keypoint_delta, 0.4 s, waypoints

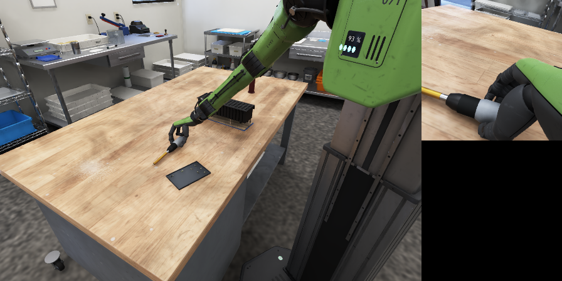R -156 586 898, -24 91 -32, -88 -7 47, 31, tips 15 24 125, 24 70 125, 6 69 125, -10 40 65. Base. Camera 606, 0 54 84, 100 0 0

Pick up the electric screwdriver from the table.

R500501499485499506514501490t501510498i499493499m500495498r500500495
